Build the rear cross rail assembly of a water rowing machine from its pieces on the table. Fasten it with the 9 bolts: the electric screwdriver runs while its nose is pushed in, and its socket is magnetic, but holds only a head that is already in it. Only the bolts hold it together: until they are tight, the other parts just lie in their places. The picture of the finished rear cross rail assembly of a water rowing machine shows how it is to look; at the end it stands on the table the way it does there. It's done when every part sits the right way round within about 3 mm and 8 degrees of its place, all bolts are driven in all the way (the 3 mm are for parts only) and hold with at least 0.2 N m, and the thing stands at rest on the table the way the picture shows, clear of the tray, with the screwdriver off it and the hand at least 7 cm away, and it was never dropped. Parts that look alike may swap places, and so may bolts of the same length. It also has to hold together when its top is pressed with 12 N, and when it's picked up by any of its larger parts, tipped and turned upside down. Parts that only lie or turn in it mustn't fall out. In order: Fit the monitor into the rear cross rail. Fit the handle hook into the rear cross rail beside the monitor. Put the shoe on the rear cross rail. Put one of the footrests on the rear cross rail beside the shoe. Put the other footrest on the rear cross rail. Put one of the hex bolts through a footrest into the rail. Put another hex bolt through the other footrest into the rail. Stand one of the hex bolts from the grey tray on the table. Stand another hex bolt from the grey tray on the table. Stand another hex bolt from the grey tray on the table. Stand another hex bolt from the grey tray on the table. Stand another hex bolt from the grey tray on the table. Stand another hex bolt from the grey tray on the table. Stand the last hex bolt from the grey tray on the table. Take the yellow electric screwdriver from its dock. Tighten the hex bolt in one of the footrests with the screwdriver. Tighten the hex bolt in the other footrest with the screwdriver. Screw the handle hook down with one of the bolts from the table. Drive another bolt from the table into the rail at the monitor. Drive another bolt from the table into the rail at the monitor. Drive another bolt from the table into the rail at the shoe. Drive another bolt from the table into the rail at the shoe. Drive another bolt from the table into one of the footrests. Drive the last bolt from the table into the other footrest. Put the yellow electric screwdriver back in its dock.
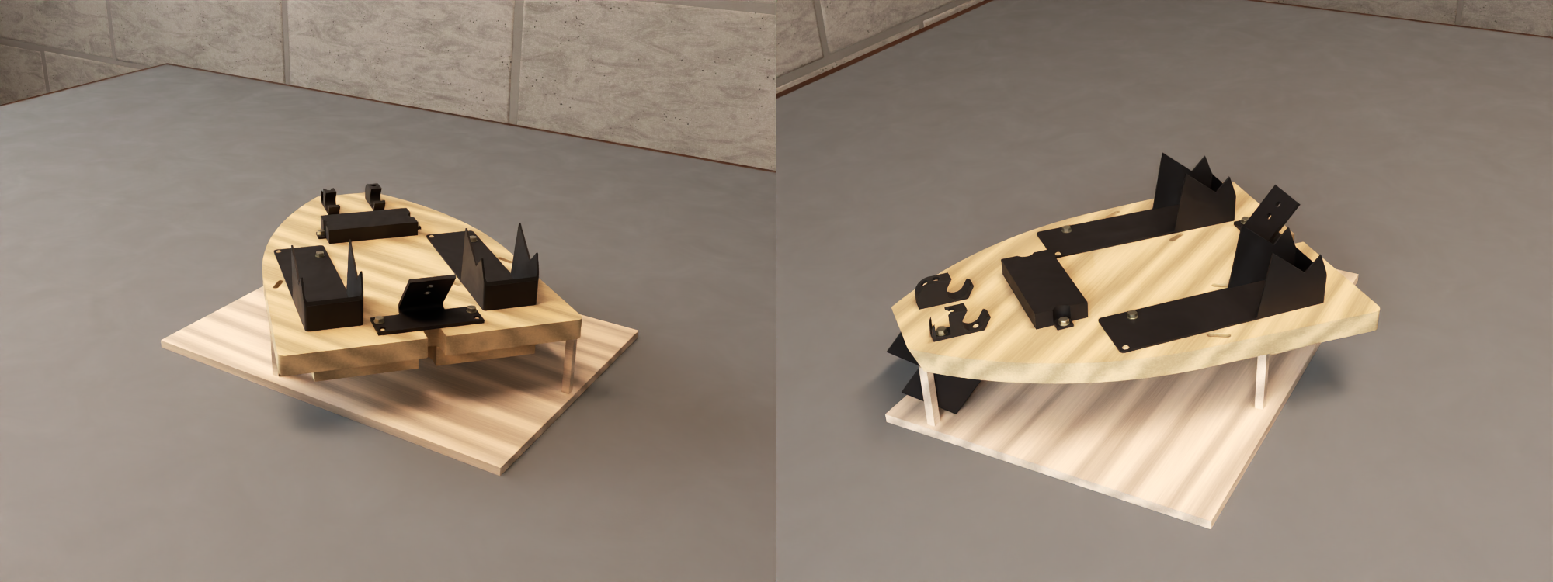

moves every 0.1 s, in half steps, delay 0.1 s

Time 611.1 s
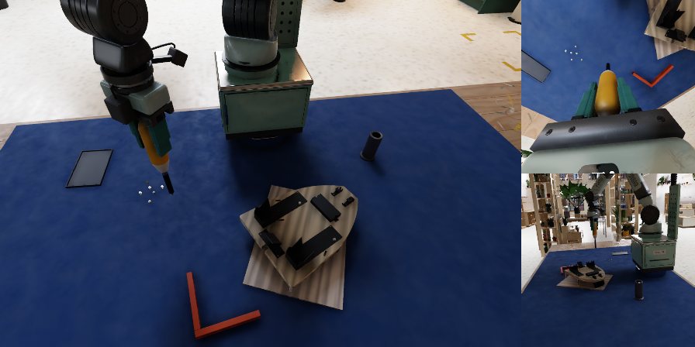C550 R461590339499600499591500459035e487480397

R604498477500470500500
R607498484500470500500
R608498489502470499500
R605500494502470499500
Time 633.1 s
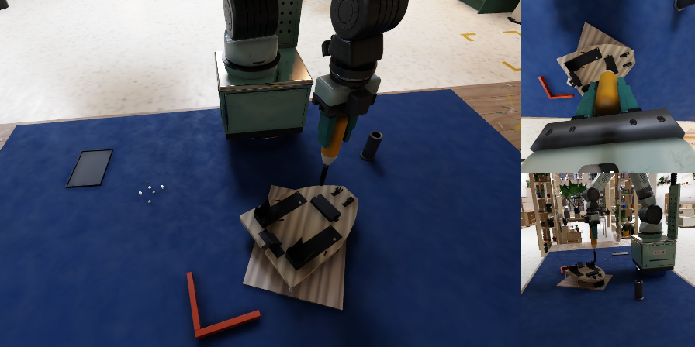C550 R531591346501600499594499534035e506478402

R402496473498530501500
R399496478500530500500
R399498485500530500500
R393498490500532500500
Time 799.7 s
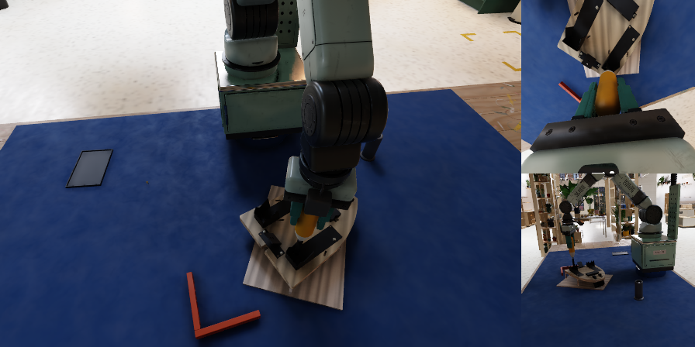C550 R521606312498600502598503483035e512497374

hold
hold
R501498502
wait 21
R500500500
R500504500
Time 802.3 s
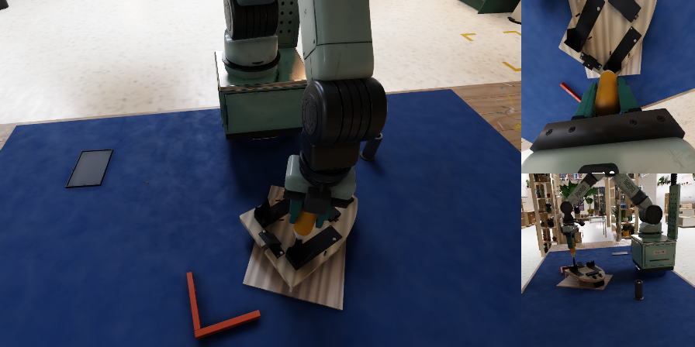C550 R521606313497600502598503483035e512496374

R500504500
R500504500
R500504500
hold
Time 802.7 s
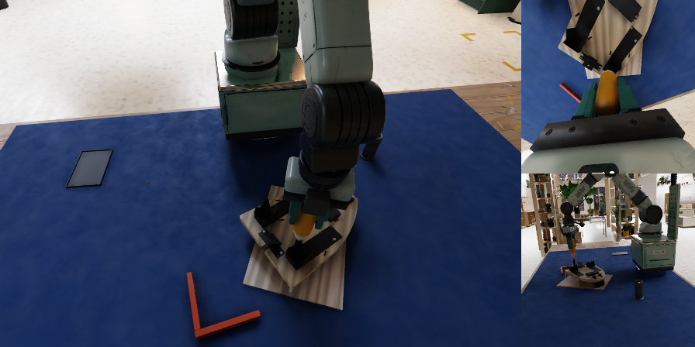C550 R521608313497600502598503483035e512497373

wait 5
R500500500
R500504500
R500508500
R500510500
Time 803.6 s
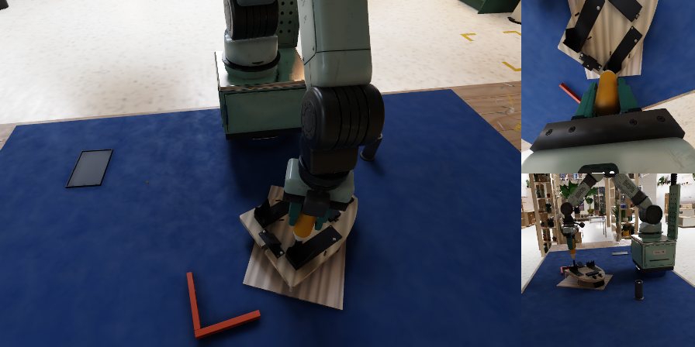C550 R521608313497600502598503483035e512497373

hold
hold
R500508500
hold
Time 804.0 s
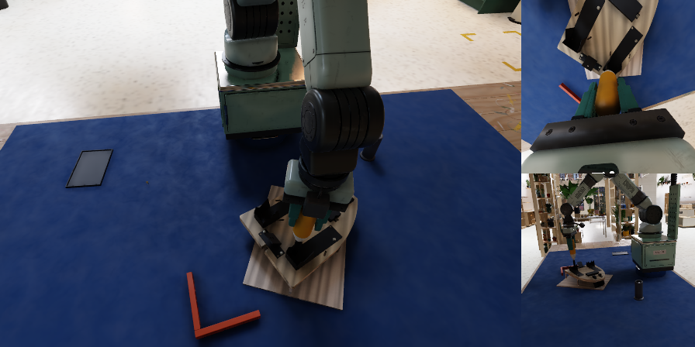C550 R521609313497600502598504483035e513498373

R500508500
R500508500
hold
R500508500
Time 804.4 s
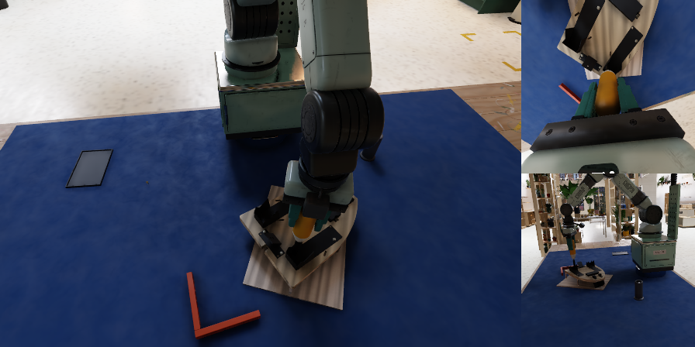C550 R521609313497600502598504483035e512498373

R500508500
R500510500
hold
hold
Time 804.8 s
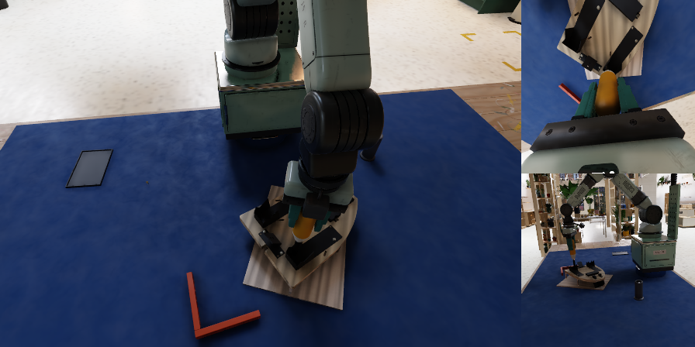C550 R521609312497600503598504483035e512498372

hold
hold
hold
R500510500
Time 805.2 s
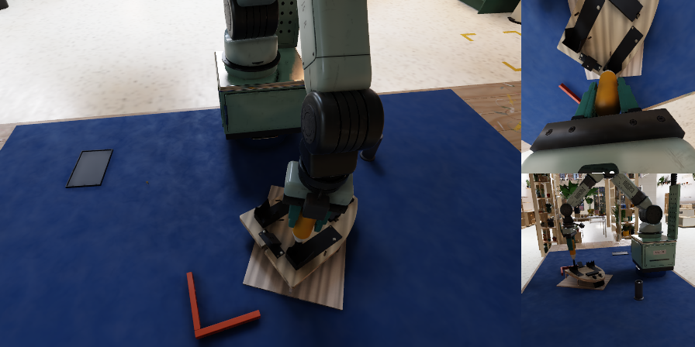C550 R521609312497600503598504483035e512498372

hold
hold
hold
hold
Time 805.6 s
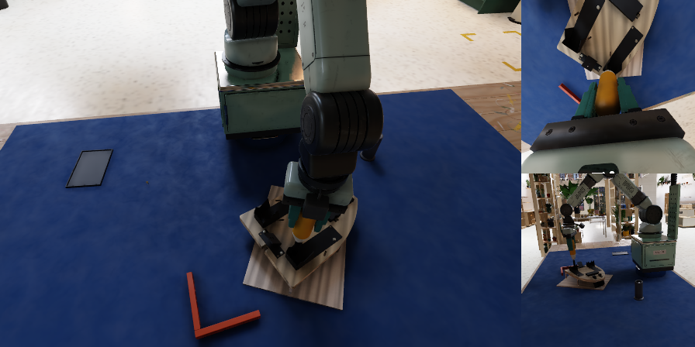C550 R521609312497600503598504483035e513498372

hold
hold
hold
R500510500
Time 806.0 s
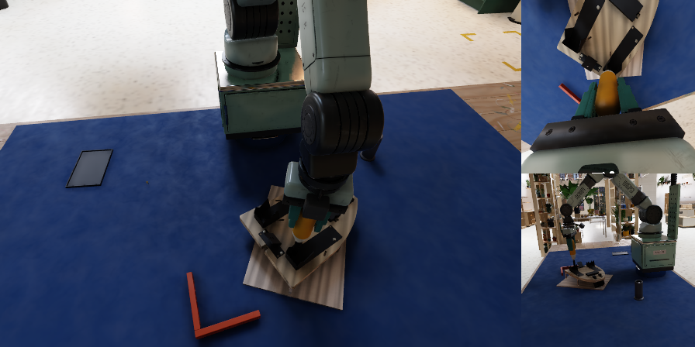C550 R521609312497600503598503483035e512498372

hold
hold
hold
hold
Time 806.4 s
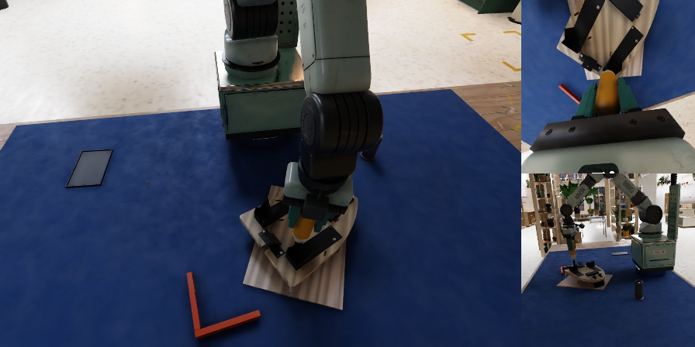C550 R521610312497600503598504483035e513498372

hold
hold
R500510500
hold
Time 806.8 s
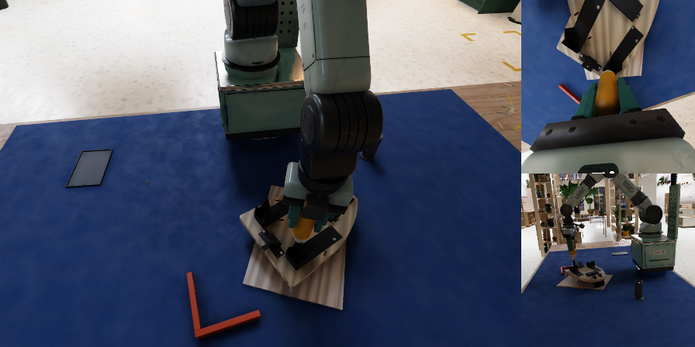C550 R521610312497600503598504483035e513498372

R500508500
hold
hold
hold
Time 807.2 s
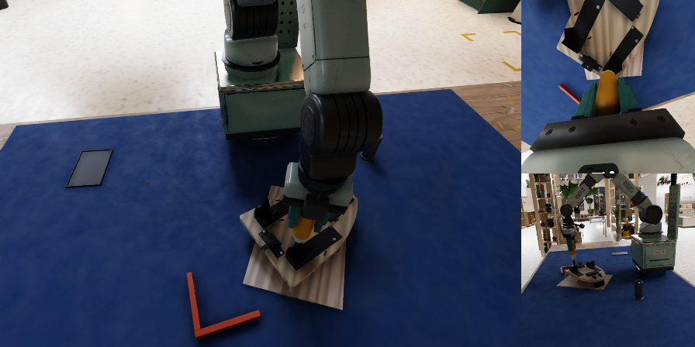C550 R521610312497600503598504483035e513498372

hold
hold
hold
hold
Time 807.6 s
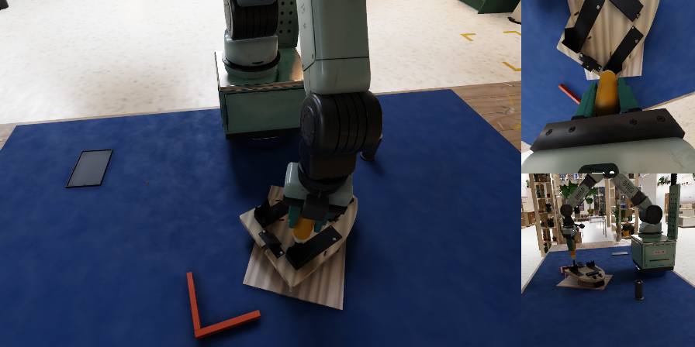C550 R521610312497600503598504483035e513498372

hold
R500506500499498498500
R501502502499494498500
R501498502
R501496502498496501500
R500492500
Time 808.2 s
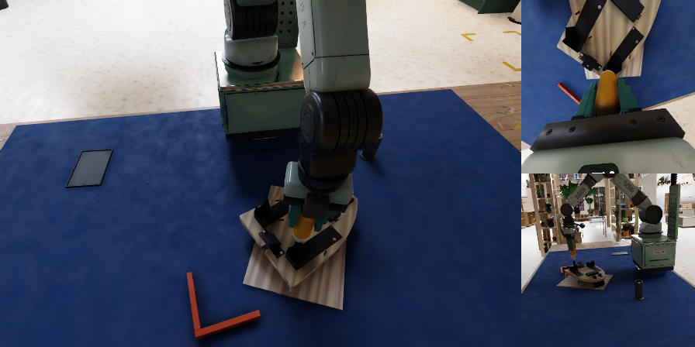C550 R521609313497600502599504486035e512498373

R500488500
R500482497
R500478497500500500500
R503474498
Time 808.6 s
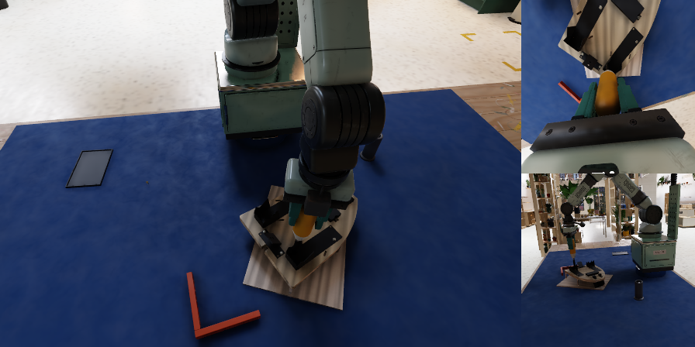C550 R521607312497600502599504486035e512496374

R503472498
R503474498
R500478497
R500482497
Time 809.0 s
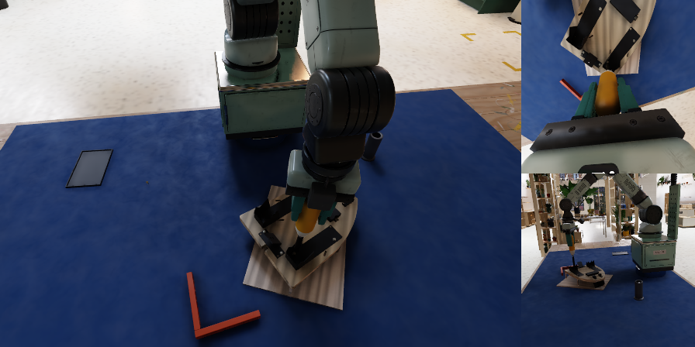C550 R522601312497600502599503486035e512495376

R500486500
R500490500
hold
hold
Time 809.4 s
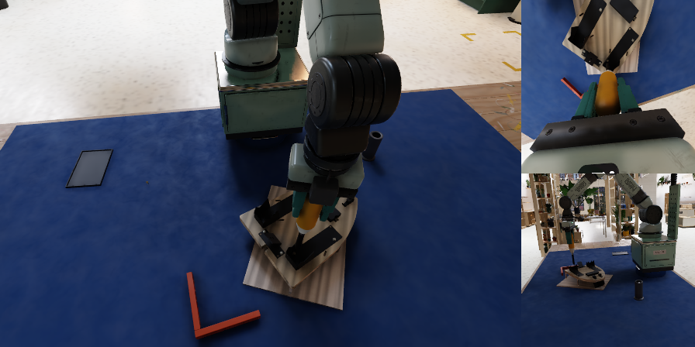C550 R522599312497600502599503486035e511494377

hold
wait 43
R498490501
R493474501500502500500
R474464500500506500500
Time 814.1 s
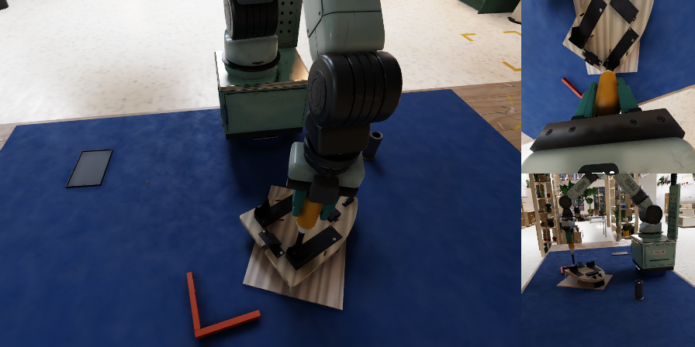C550 R521597312497600502599503486035e511493377

R439472500499516498500
R410488505499524498500
R393500510500530500500
R398506516500530500500
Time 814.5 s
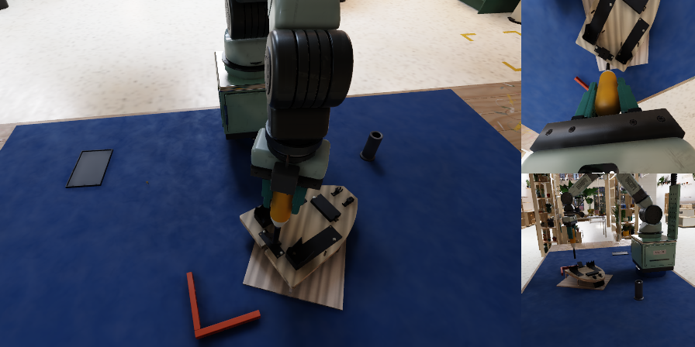C550 R505594313498600502596502471035e504490380

R395510522500530500500
R397512525500530500500
R398514532500530500500
R399514536498530501500
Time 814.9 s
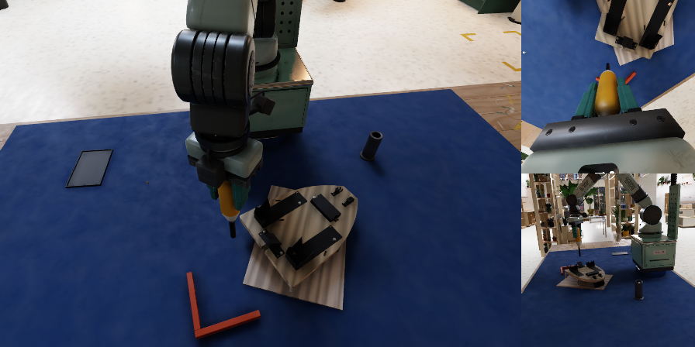C550 R482597318499600502587502450035e496489381

R403512541498530501500
R405514544500532500500
R407514550500532500500
R409516556500532500500
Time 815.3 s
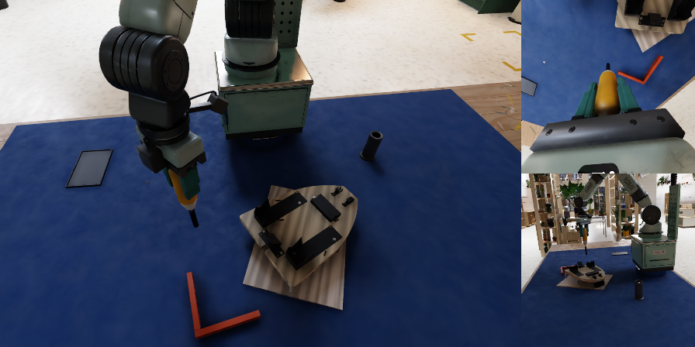C550 R462600328499600502573502431035e488488383

R412514559498532501500
R418514564498532501500
R419514569500532500500
R423516573500532500500
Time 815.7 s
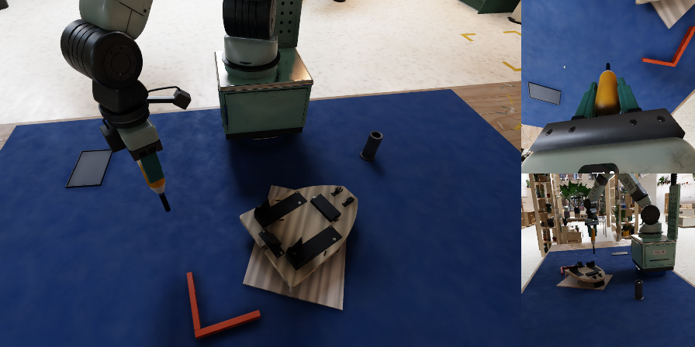C550 R442604343499600501552501415035e481487385

R428516577500534500500
R434514578498534501500
R435516582498534501500
R442522584500534500500
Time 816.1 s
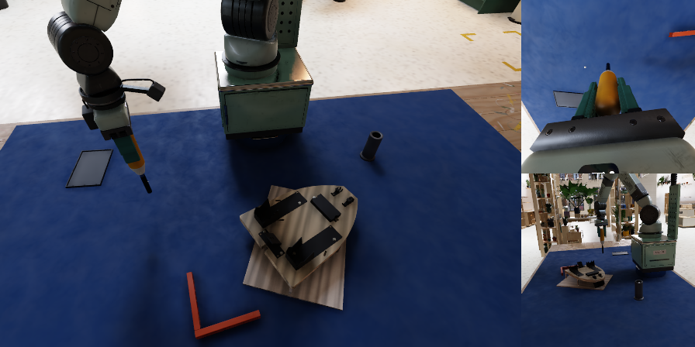C550 R428608360499600500529500404035e473487389

R449526584500532500500
R457532577500528500500
R472536555500520500500
R487530528500512500500
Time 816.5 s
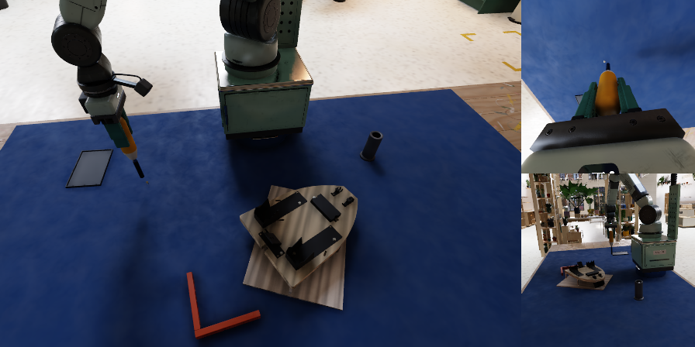C550 R420615374499600500512500401035e464489391

R494516512
hold
hold
hold
hold
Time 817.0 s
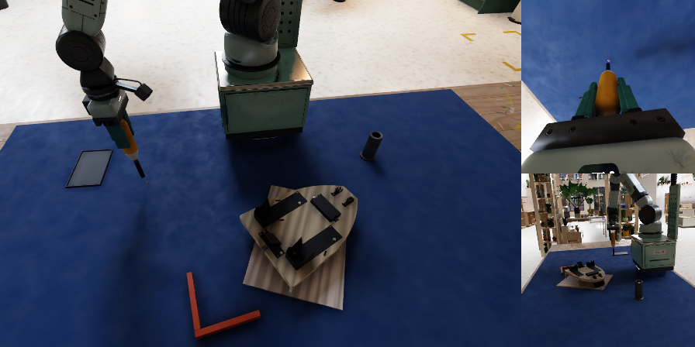C550 R419617375499600500510500401035e462490391

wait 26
R502500499
R509506495
R513514494501500502500
R509516495
R504514499
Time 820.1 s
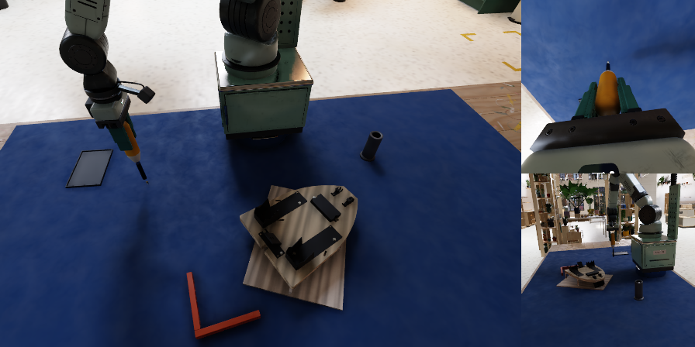C550 R421620374498600500510500401035e462491389

R500508500
R500506500
hold
hold
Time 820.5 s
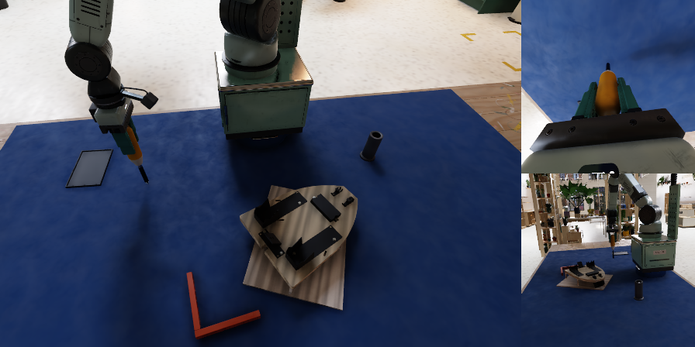C550 R421622374499600500510500401035e461492388

hold
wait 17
R498498501502500499500
R496498501502500496500
R494498499
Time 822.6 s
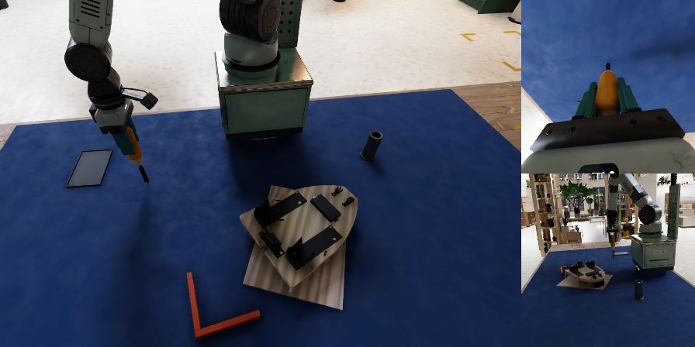C550 R421622375500600501510501401035e460493388

hold
hold
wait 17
R500500500
hold
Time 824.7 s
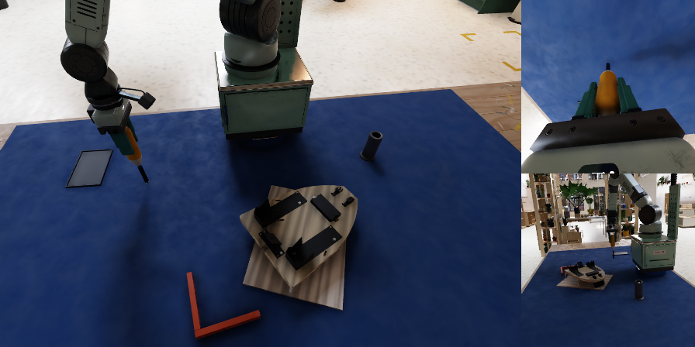C550 R421622374500600501510501401035e460493388

R500500500
R500500500
R500500500
R500500500
R500500500
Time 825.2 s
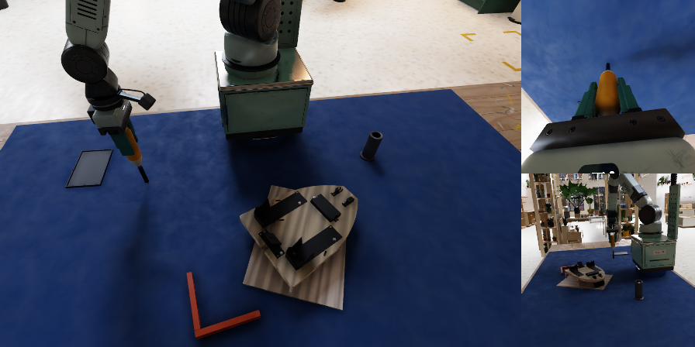C550 R421622374500600501510501401035e460493388

R500500500
R500500500
R500500500
R500500500
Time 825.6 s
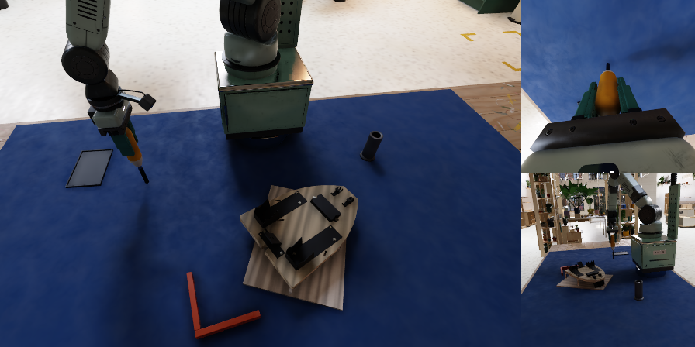C550 R420623374500600501510501401035e459493387

hold
hold
hold
hold
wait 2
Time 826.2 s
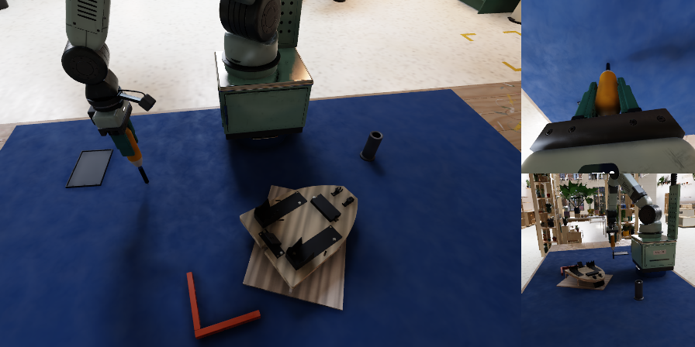C550 R420623374500600501510501401035e459493387

hold
hold
hold
hold
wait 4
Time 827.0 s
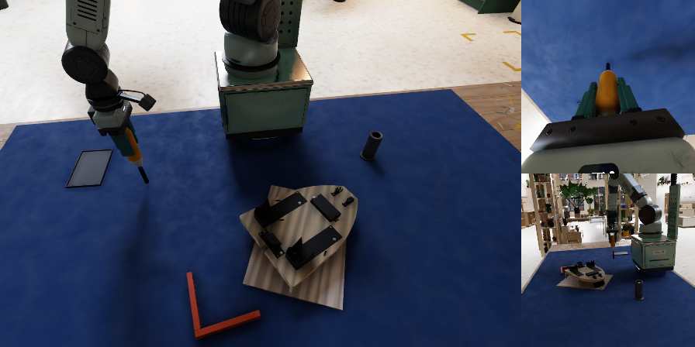C550 R420623374500600501510501401035e459493387

hold
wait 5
R502490499
R505474496
R515460480500498500500
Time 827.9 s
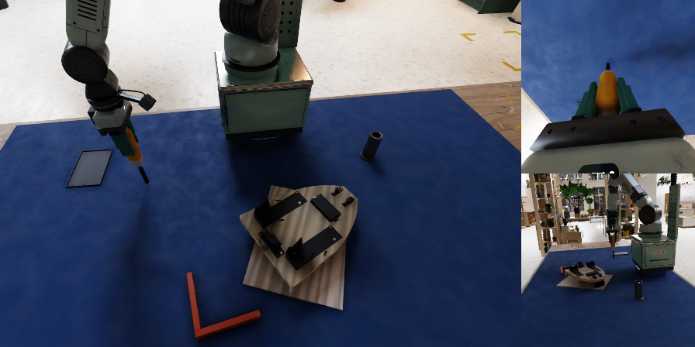C550 R421620374500600501510501401035e461492388

R533456458500496500500
R551458442501494502500
R563462438501492502500
R569466438500492500500
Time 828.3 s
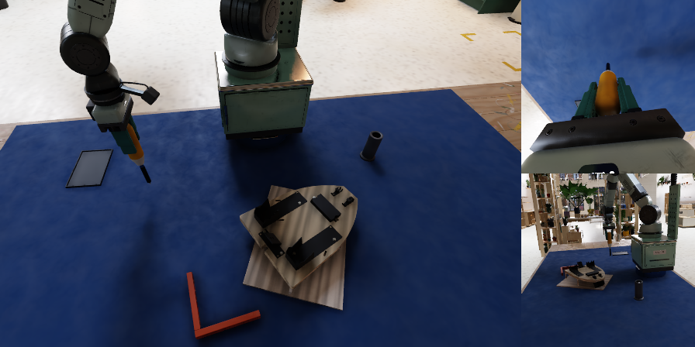C550 R429613365500600502514502401035e473488388

R574468436500492500500
R575470441500492500500
R579470445500492500500
R583468450500492500500
